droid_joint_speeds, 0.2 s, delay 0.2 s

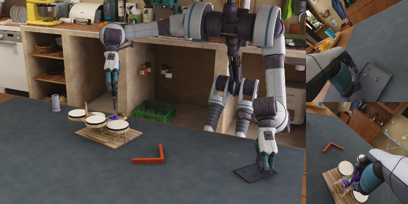R joints 49 78 -16 120 75 -63 15, 635 -408 982, 0 2 -100, 94 33 1, 25, tips 21 35 153, 33 78 154, 8 82 154. L joints 46 13 0 107 -3 -90 28, 753 330 789, 4 -2 -100, -88 -47 -3, 0, tips 24 -45 133, 27 -72 135, 8 -54 93. Torso joints 421. Base. Camera 2017 472 1547, -84 -41 -37, -44 90 0

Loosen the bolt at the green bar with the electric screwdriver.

[0.01, -0.11, -0.07, 0.09, -0.18, -0.05, 0.13, 0.92, 0.000, 0.000, 0.000, 0.000, 0.000, 0.000, 0.000, 0.000, 0.000, 0.00, 0.00, 0.00, 0.01, 0.00, 0.00, 0.00, 1.00, 0.000, 0.000, 0.000, 0.000, 0.000, 0.000, 0.000, 0.000, 0.000, 0.000, 0.000, 0.000, 0.00]
